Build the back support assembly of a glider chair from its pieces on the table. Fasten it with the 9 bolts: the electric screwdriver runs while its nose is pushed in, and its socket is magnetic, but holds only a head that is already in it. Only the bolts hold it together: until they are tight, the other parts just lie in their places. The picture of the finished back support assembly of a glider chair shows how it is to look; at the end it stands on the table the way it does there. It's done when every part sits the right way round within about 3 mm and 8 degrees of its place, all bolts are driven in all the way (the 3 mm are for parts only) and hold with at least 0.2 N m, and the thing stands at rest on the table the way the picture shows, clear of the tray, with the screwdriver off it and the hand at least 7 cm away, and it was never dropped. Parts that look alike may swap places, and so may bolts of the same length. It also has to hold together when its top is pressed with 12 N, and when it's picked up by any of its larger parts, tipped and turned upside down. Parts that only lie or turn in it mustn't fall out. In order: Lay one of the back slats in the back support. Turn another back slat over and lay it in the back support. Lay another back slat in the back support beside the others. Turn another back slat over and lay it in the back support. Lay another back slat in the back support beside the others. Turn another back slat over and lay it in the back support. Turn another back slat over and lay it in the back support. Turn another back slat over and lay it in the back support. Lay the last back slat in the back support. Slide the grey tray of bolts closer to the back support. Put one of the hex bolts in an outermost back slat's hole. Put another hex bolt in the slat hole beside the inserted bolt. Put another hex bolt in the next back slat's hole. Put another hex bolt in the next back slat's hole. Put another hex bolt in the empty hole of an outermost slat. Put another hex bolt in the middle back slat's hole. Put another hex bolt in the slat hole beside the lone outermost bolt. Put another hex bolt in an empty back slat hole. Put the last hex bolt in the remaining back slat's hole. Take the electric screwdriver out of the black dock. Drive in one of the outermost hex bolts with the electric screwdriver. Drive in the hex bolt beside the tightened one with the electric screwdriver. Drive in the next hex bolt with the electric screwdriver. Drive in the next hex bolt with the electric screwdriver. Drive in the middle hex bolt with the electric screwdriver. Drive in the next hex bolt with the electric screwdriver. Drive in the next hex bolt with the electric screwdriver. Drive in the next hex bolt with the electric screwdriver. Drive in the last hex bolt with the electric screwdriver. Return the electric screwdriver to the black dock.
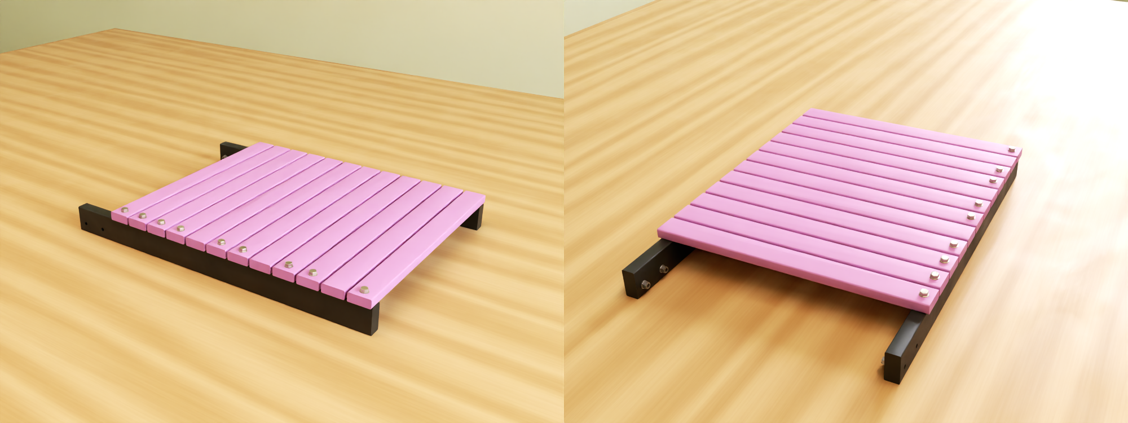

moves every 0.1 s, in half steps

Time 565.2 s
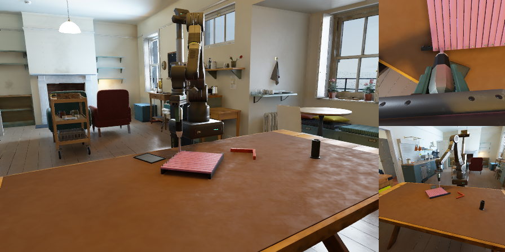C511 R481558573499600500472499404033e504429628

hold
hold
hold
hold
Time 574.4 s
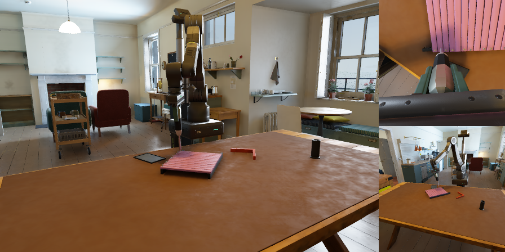C511 R480554564503599514472514405032e502434617

R517492523474500508500
R513494519478500505500
R509496511486500505500
R504500506494500502500
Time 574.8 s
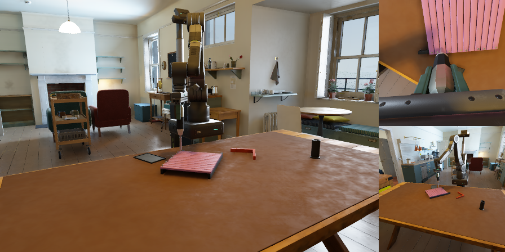C511 R483554566499600500472500404033e505429627

hold
hold
hold
hold
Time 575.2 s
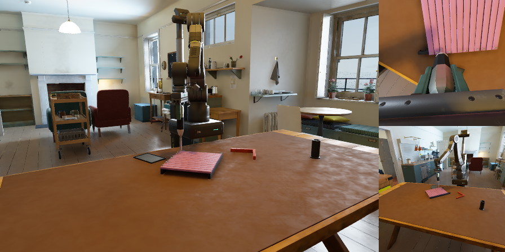C511 R483554566500600500472500404033e505429627

hold
hold
hold
hold
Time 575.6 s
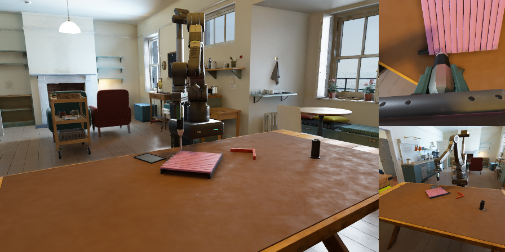C511 R483554566500600500472500404033e505429627

hold
R500496504
R492498504
R486502505
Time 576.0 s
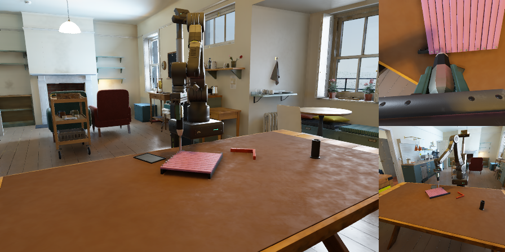C511 R482554567500600500472500404033e505429627

R484506505
R486506505
R490502505
R496500502
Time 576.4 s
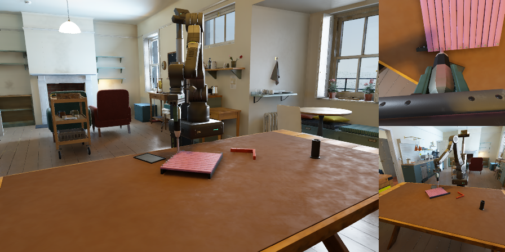C511 R479556567500600500472500404033e503430626

hold
R500498502
hold
hold
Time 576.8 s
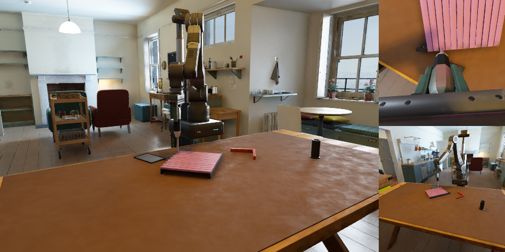C511 R479556567500600500472500404033e503430626

hold
hold
hold
hold
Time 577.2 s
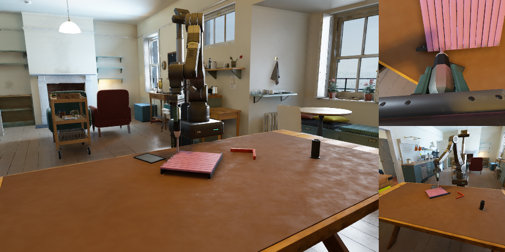C511 R479556567500600500472500404033e503430626

R500498502
R500500502
hold
hold
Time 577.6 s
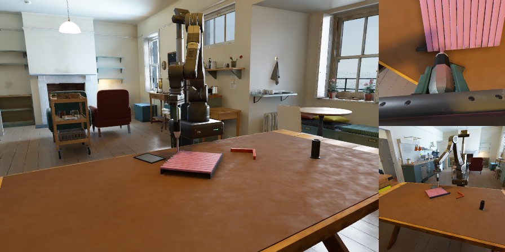C511 R479557567500600500472500404033e503430625

hold
R498496502
hold
R500498502
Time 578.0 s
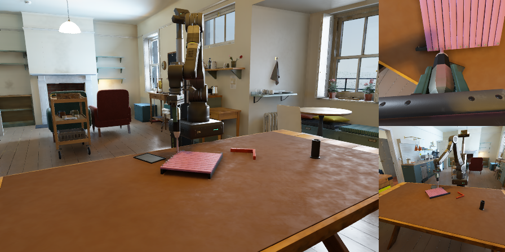C511 R478557567500600500472500404033e503430625

hold
hold
hold
hold
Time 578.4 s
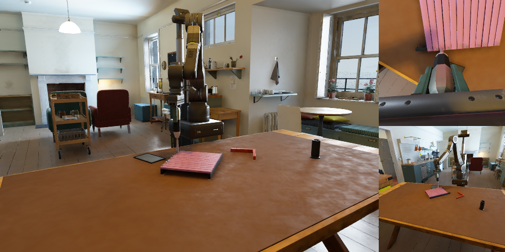C511 R478557567500600500472500404033e503430625

hold
hold
hold
hold
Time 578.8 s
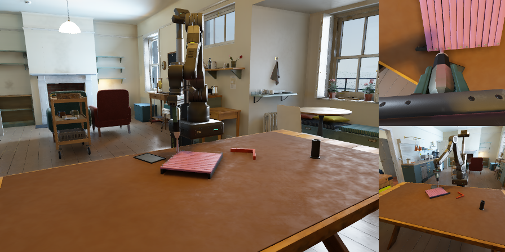C511 R478557567500600500472500404033e503430625

hold
hold
hold
hold
